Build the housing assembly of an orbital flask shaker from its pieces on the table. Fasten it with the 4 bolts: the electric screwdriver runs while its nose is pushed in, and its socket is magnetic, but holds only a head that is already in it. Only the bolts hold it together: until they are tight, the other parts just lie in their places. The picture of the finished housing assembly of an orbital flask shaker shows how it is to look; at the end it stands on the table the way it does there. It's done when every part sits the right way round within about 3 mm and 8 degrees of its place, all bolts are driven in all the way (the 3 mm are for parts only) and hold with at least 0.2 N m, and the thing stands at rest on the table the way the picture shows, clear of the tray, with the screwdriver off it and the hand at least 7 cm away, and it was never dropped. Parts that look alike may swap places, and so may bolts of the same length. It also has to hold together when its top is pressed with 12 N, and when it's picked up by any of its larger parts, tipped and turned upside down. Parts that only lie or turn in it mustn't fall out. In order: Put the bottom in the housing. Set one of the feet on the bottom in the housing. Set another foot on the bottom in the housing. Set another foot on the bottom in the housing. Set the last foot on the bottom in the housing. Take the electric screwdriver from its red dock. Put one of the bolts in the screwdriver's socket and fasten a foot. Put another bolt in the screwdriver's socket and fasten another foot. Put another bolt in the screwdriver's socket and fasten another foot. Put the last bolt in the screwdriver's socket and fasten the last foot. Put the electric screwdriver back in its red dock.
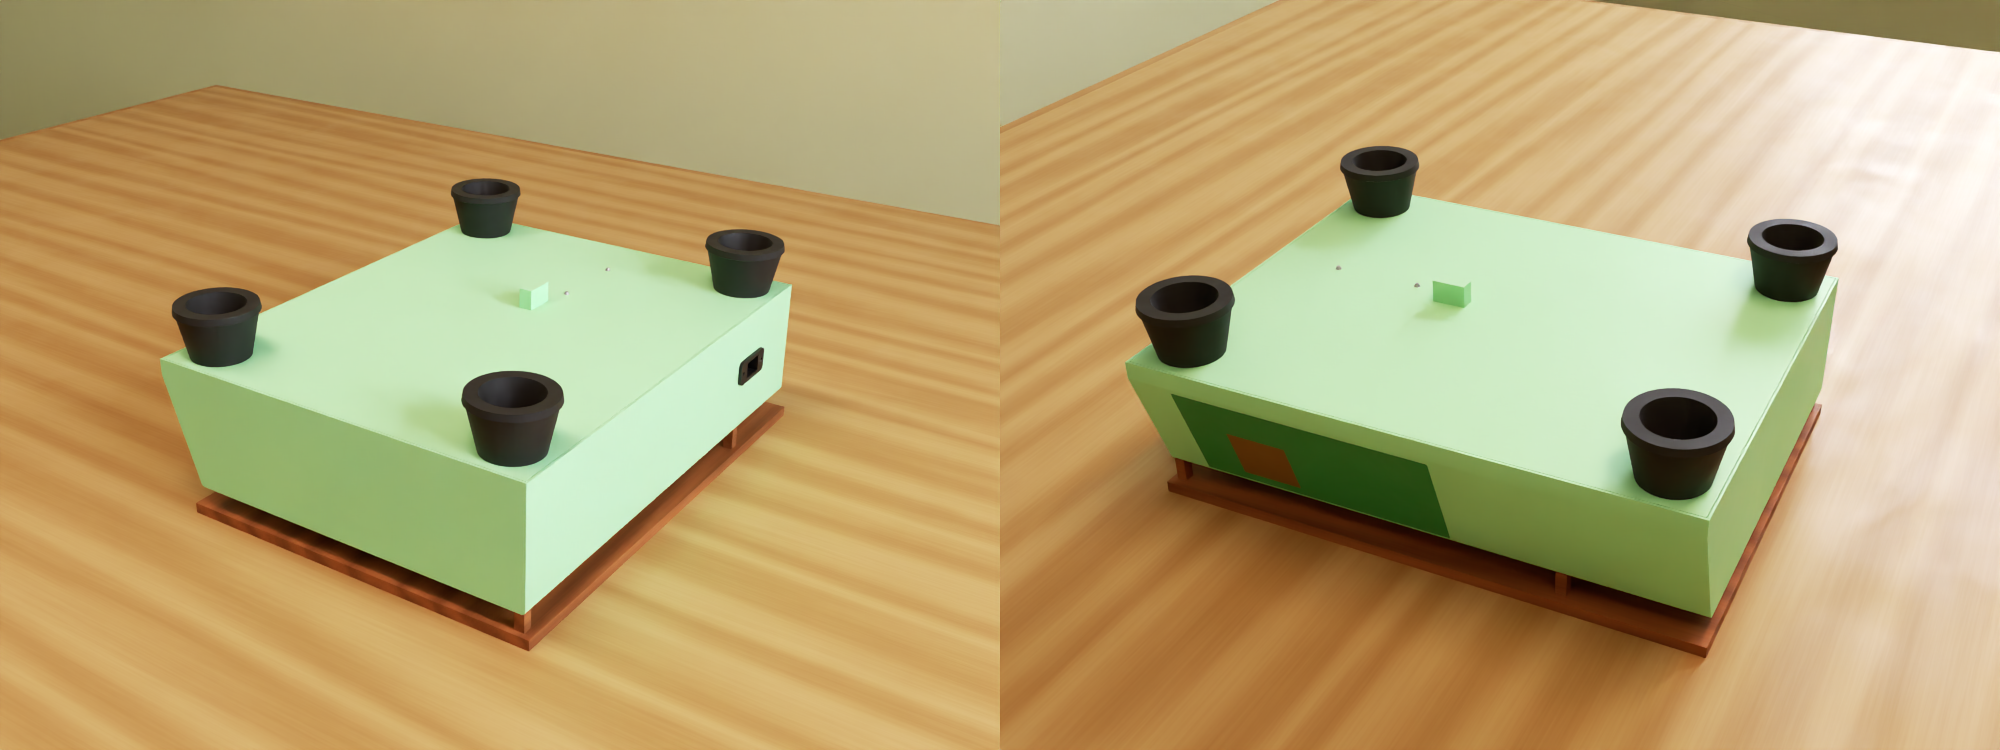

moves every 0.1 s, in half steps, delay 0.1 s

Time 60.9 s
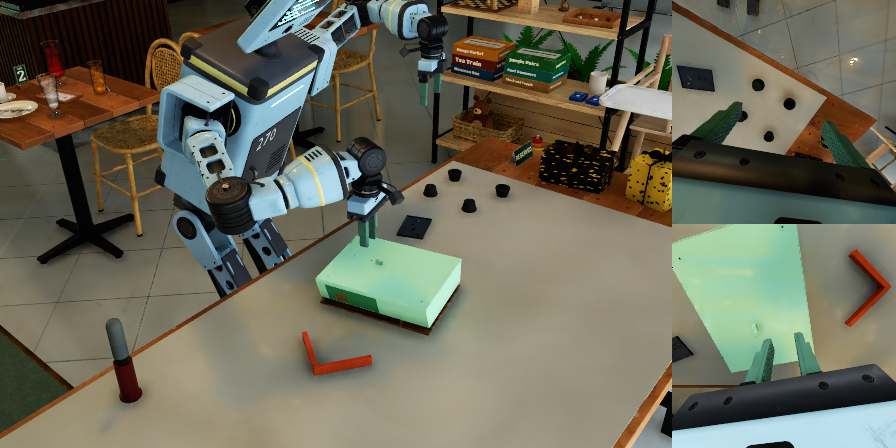C531 R508719594501600500452500412030e437680571 L566697766501600500545500589110e516640824

R487476475
R496490489
hold
R500500500
hold
hold
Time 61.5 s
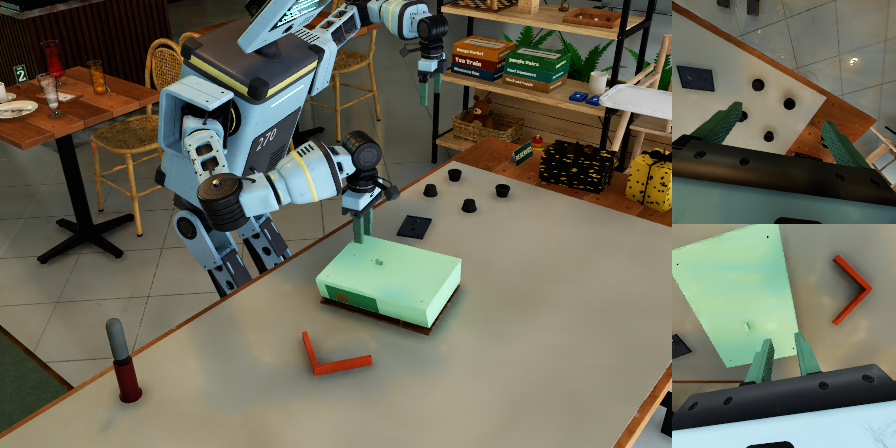C531 R505714590500600500452500412030e433677570 L566697766501600500545500589110e516640824

hold
L501502502500498500500
L501508504499496498500
L502514508501494497500
L503518510501490497500
L506524511501486496500
L506530513500484494500e495518510
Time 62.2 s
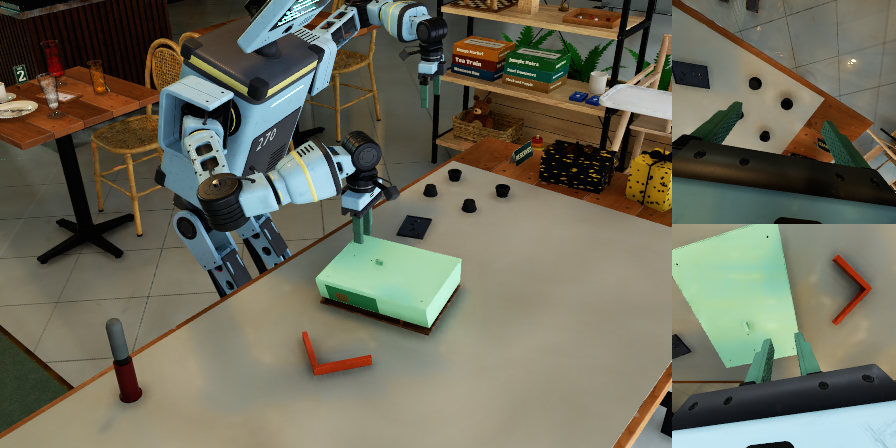C531 R505714590500600500452500412030e433677570 L566700767502600501541498591110e515642825

L505536515500482494500
L507540515499480492500
L509548514497478490500e492534513
L509550510496476489500
L511550503493476485500e492540513
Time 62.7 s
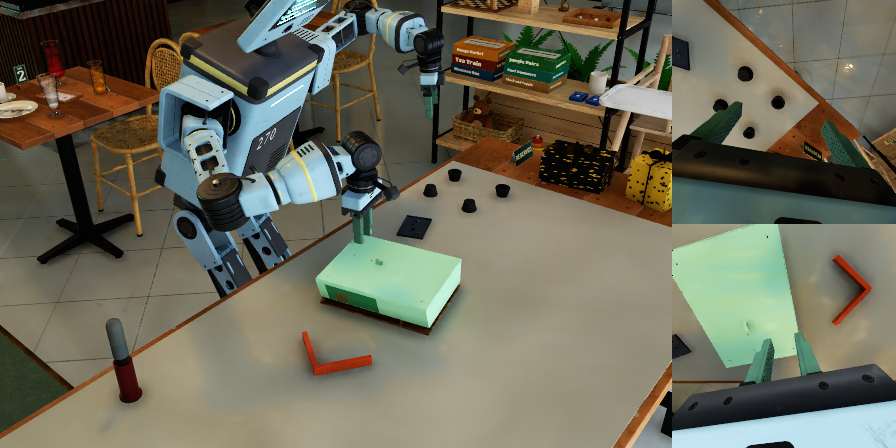C531 R505715590500600500452500412030e433677570 L568711771509600501523497597110e513649829

L518550496490480482500
L525548487487484479500
L537542477485490473500e496540506
L550526467481498468500
L558510460479506463500e497530503
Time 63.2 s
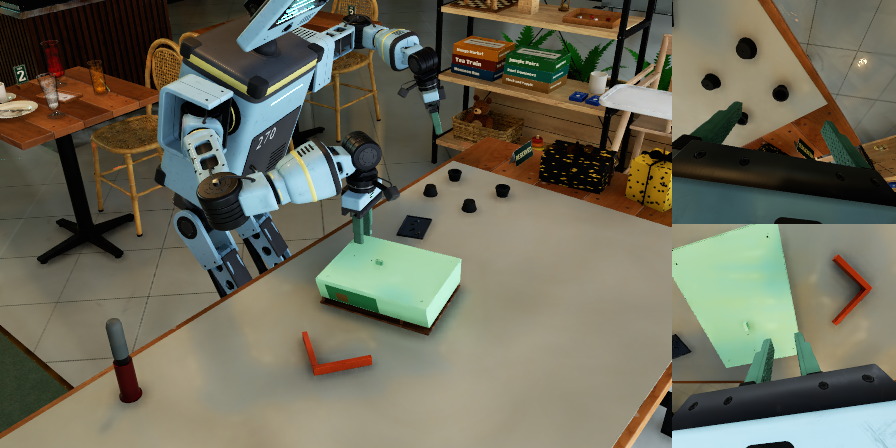C531 R505714590500600500452500412030e433676570 L574724769527596493506505600110e511661832

L564492458481514460500e497540503
L569474454481520456500e498532501
Re497494499 L570456456484526452500e500518500
L565444455488530449500e500514500
L562434457491534446500e501510497
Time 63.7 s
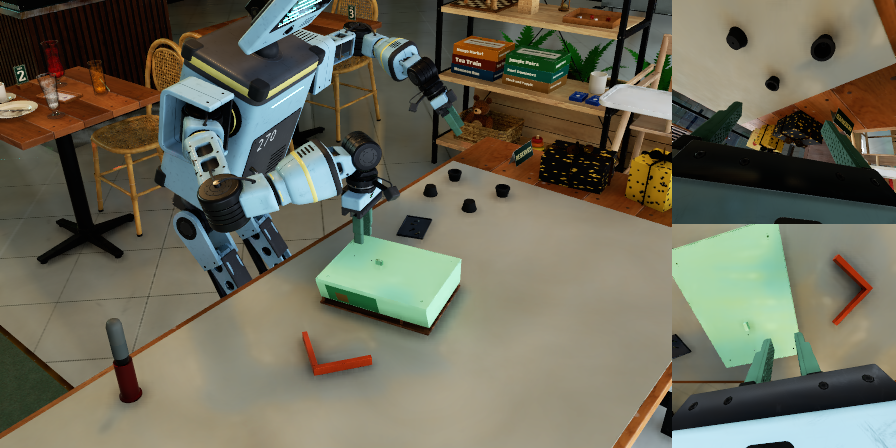C531 R505714590500600500452500412030e433677570 L591720757557577471525517595110e511668832

L554432459495536447500e501506497
Re499496503 L548420459496536442500e501504497
L536420461500538441500
L525414456503542434500
L510434459507540437500
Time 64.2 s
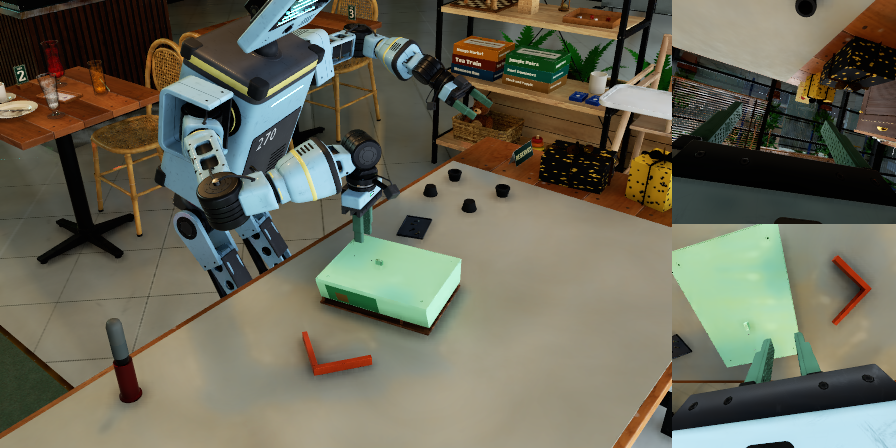C531 R505713590501600500452500412030e433676570 L605699746574539445560499580110e511669832

L500428460510540434500
L487438460513542430500
L476454458517542429500
L463474451522544425500
L455500445528544424500
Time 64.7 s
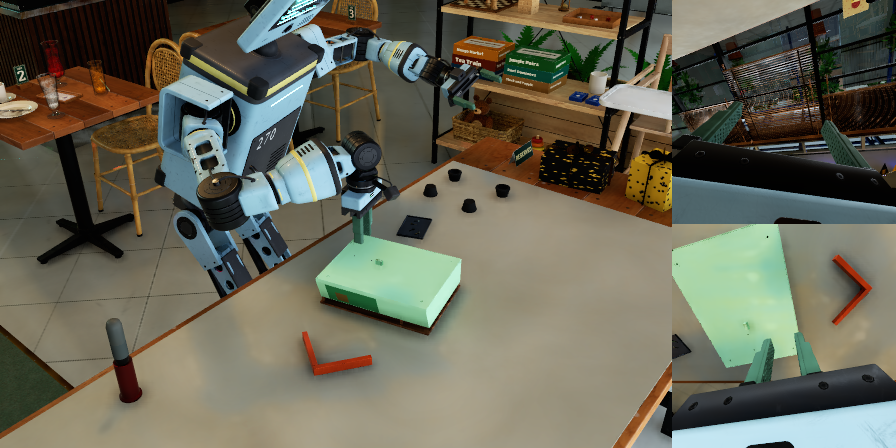C531 R505714590500600500452500412030e433676570 L602683735559503419569448549110e513672830

L452524442529542423500
L451544440531542427500e530536469
L452558436532540431500
L452564436533540432500e536526461
L452576438531542435500
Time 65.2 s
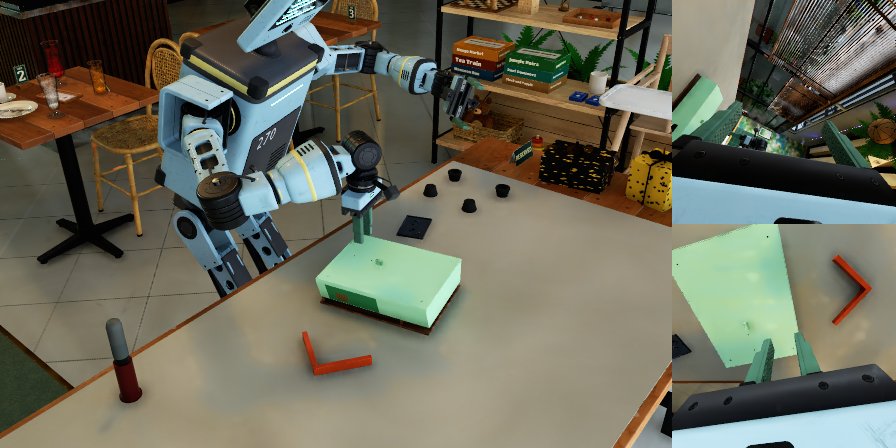C531 R505714590500600500452500412030e433676570 L589690718521499402524403506110e520682823

L453576442532544437500e540516455
L455582445533544439500
L460578454533546439500e539502453
L462580462533548439500
L472578473531548441500e536492450
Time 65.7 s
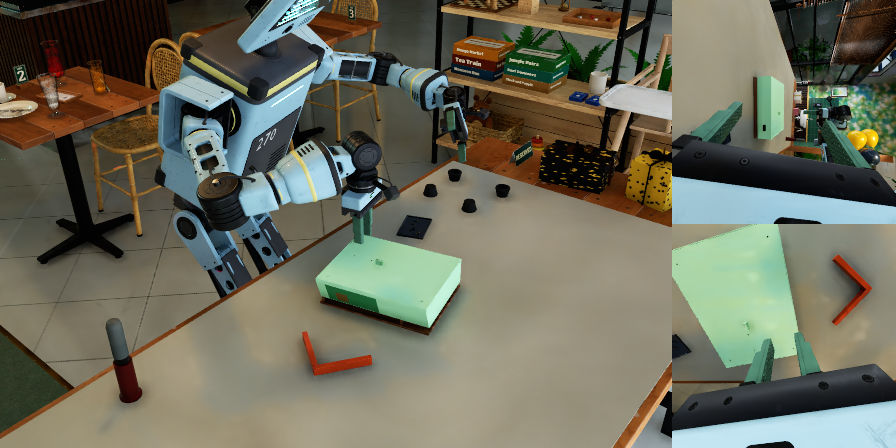C531 R505714590500600500452500412030e433676570 L576712703486527405461410480110e531687810

L478578484532550445500
L487570494534550449500e532484451
L496564501533546453500
L507554508531546454500e527478455
L514548517532546458500
